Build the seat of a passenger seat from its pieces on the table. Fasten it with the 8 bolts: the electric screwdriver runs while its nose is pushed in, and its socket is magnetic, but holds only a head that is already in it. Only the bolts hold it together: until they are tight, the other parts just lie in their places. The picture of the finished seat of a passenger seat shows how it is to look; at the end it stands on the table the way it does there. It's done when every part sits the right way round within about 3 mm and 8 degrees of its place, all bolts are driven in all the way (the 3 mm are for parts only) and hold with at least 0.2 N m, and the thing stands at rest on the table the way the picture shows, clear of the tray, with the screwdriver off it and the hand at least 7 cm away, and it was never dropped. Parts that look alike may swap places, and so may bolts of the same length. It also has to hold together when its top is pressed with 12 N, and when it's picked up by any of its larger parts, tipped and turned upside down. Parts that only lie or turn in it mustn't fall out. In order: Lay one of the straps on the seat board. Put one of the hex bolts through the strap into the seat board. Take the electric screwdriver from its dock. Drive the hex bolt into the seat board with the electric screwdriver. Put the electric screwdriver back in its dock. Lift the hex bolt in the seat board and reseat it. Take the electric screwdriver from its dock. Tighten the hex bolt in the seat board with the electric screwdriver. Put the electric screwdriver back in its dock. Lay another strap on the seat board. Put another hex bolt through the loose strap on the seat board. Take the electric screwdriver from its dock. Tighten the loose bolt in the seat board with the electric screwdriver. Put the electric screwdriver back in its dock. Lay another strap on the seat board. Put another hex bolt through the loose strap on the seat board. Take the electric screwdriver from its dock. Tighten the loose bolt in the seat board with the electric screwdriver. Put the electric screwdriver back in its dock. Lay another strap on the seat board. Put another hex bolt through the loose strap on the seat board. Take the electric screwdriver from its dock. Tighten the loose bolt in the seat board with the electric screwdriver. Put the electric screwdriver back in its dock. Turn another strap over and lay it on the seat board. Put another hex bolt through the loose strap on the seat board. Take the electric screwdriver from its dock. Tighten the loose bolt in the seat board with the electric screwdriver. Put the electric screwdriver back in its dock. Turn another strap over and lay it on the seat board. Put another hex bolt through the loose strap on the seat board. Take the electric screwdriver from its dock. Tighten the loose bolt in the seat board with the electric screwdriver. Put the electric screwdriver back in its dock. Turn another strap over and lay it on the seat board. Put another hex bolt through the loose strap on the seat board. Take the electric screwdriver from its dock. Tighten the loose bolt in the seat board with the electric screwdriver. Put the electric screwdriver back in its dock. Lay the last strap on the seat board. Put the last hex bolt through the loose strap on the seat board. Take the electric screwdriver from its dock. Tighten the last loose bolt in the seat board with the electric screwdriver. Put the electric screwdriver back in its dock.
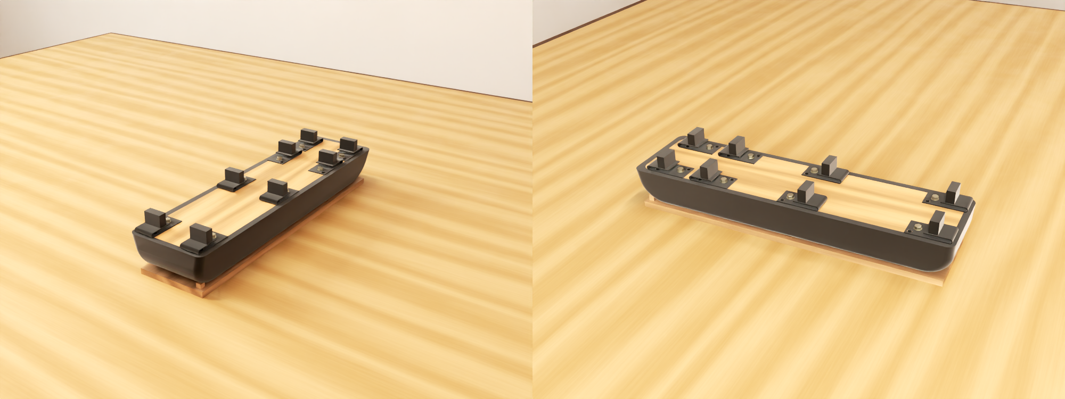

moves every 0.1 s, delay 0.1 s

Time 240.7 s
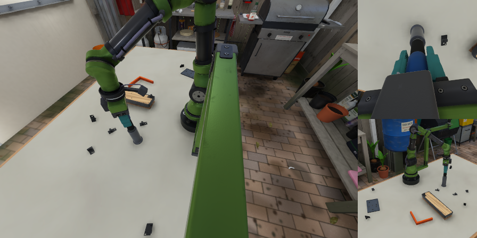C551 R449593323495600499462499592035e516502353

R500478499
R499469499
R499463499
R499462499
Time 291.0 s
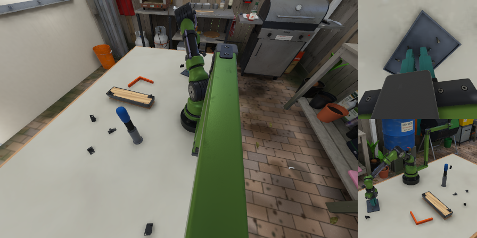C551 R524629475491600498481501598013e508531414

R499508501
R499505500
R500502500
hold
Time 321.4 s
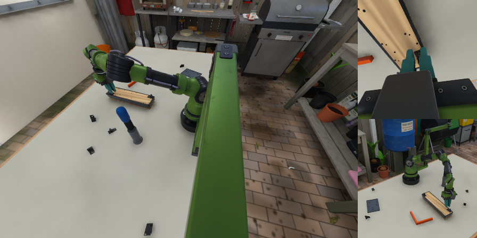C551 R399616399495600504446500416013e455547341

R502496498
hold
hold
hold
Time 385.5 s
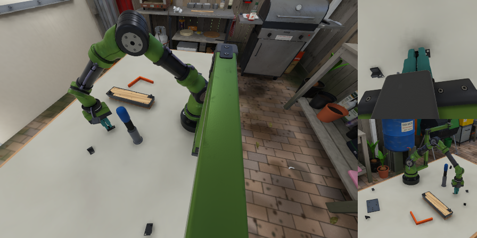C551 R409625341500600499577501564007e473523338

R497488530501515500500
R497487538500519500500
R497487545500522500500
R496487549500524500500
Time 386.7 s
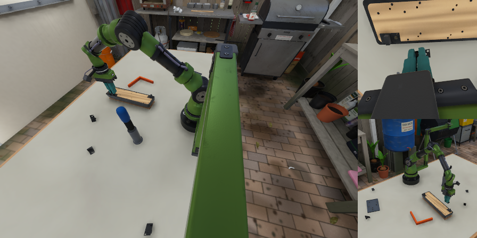C551 R404612394500600499597500477007e466527357

R499504510500506500500
R499505503
R500504500
hold
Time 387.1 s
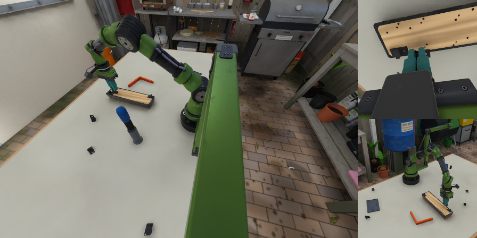C551 R403614400499600499594500467007e464530359

R500500500
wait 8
R500501500
R500504500
R501507500
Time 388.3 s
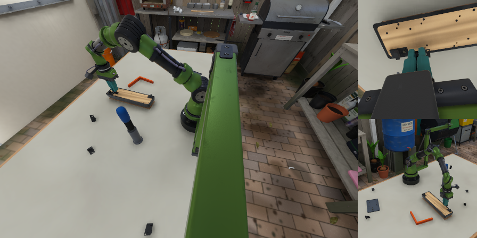C551 R403614400499600499594500467007e464530359

R501509500
R500509500
R499507501
R499505501
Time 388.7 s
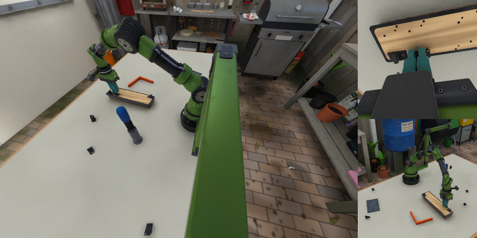C551 R404618400499600499594500467007e463531359

R500504500
R500503500
R501503500
hold
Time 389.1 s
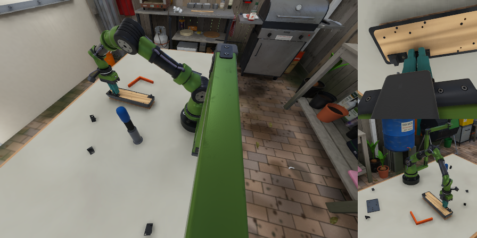C551 R404619400499600499594501467007e463532359

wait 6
R501502500
R501501500
hold
hold
R500501499
R500501498
hold
R500501499
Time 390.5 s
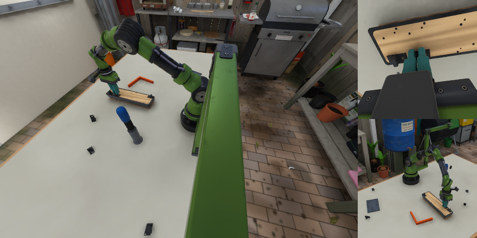C551 R404619400499600500594501467007e463532359

R501501500
hold
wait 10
R501501500500500500504
hold
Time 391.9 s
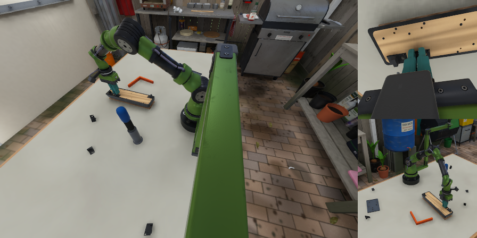C551 R404619400499600499594501467007e463531359

R500500499500500500514
R500500499500500499509
hold
R500495501
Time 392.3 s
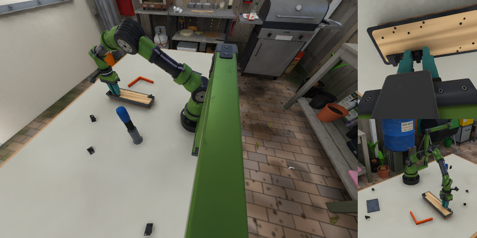C551 R404619400499600499594500467021e463531359

R502491502500501500500
R507489505500503500500
R514491509500505500500
R519494512500507500500
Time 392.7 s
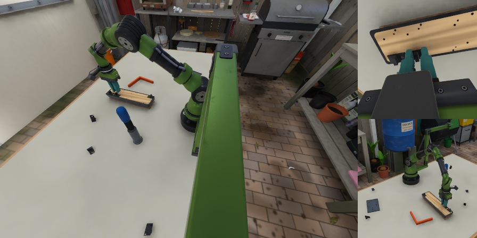C551 R406616401499600499593500464016e464530359

R522496514500508500500
R525496517500509500500
R529495520500511500505
R535494524500514499500e511490503
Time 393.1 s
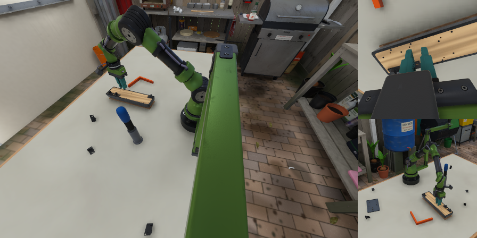C551 R416614408499600499588501452016e468525360

R540494526500515499500
R545497527500516500500
R548499528500516500497
R548499529500516499500
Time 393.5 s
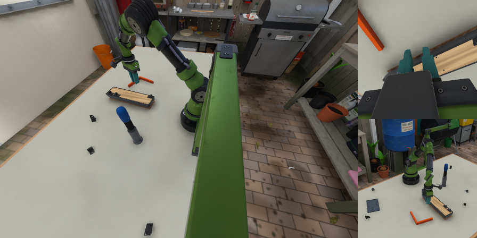C551 R437612421499600500573501431021e476519363

R546498531500517499500
R546498530500517499500
R547499528500516500500
R547501528500516500500
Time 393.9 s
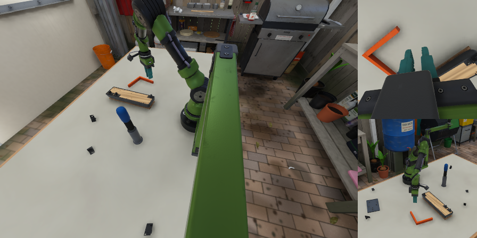C551 R455611432499600499555500417018e479517368

R546502528500517499500
R545503526500517499500
R544504525500516499500
R544504527500516499500
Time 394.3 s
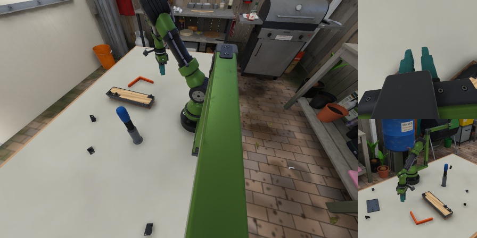C551 R476612443500600499533500406018e482517375

R543504529501516500500
R545506530501516500500
R547509530500516500500
R547509529500516499500
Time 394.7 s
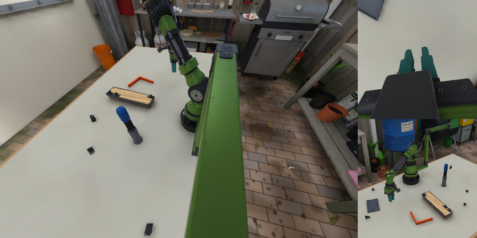C551 R495615456500600500509500400018e484520386

R545508528501516499500
R542507525501515500500
R538507521500514500500
R530507517500511500500
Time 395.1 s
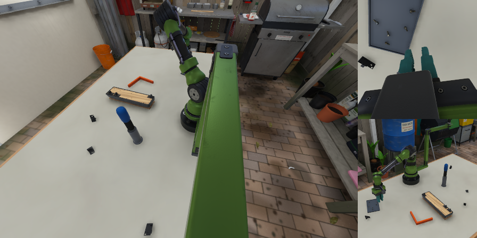C551 R515618467500600500485499401018e488527400

R522507513501507500500
R512507508501504499500
R505506504
R501504501
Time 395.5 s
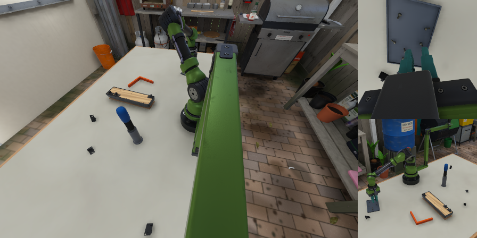C551 R523621472500600500476500403018e492532408

hold
hold
hold
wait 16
R501499502500498500500
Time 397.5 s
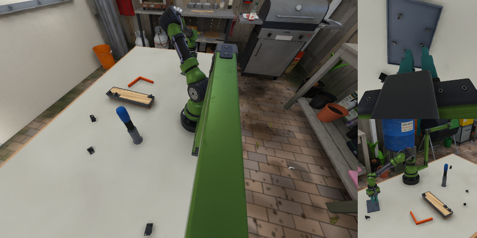C551 R523622472501600500476500403018e492532408

R503499504500494500500
R505498506500490500500
R506497508500485500500
R508496511500480500500
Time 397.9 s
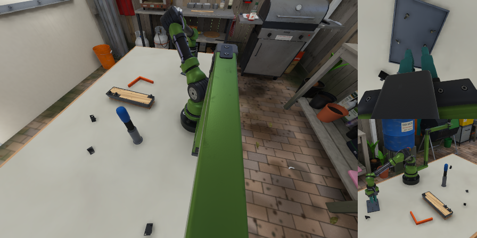C551 R524621474501600500487500401018e494532409

R510496514500476501500
R511496515500473500500
R512496515500471500500
R512498514500473500500
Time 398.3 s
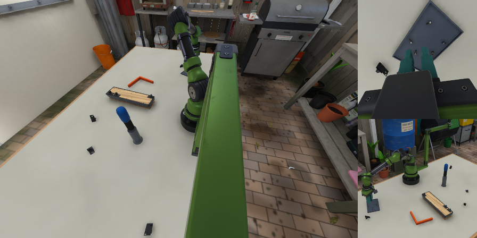C551 R529620480501600500524500403018e500533413

R511500512500477500500
R508502510500483500500e504509508
R505504507500488500500
R502506504500493500500e498508505
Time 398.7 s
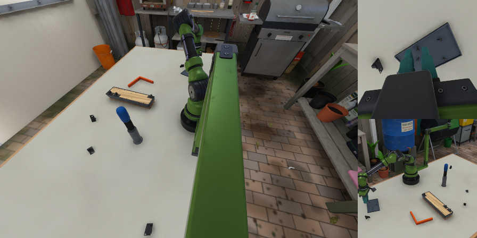C551 R533620485500600500553499415018e506535417

R501506502
R499505501
R500502500
hold
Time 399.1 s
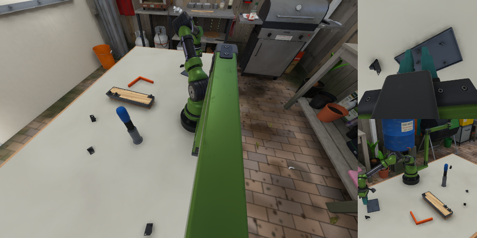C551 R533622486500600500557499418018e505538418

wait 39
R500500500500500500495
R500500499501497500500
R501500498502494500500
R501500497503488501500e498494496
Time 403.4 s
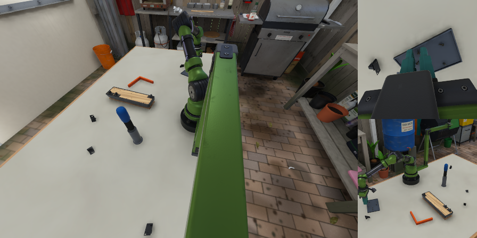C551 R534622485500600501559500419013e505538418

R502502495505483501500
R503503493507476501500e502486491
R504503492508471500500e502486490
R504504491509468499500e502486490
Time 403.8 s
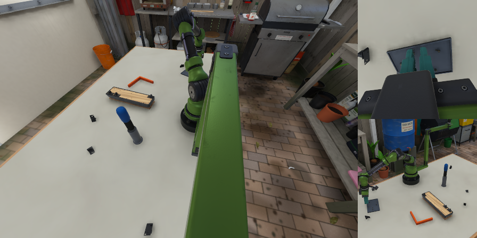C551 R535623483498600509580507441013e505533415

R505505491510467498500e504487490
R505505491510467497500e504489491
R506505492511468496500e502491493
R505506492511470495500e501494494
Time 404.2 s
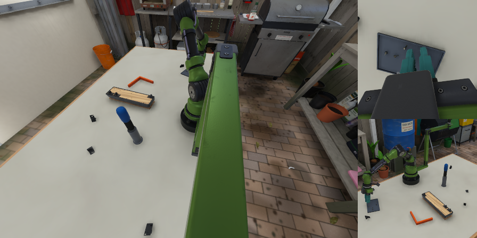C551 R537625478493597524599509493013e507527410

R503507491509472494500e503494495
R502507493507478495500e503497497
R503508495506485497500e501501501
R502509497503492498500
